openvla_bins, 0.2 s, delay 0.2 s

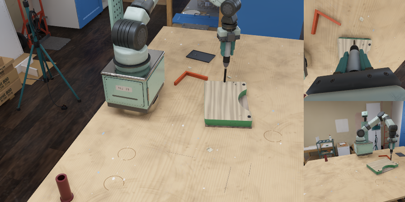R 354 -230 1625, 5 81 58, 99 -11 6, 32. Camera 1749, -5 -81 -58

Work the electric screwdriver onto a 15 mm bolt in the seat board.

128 128 128 127 128 128 0
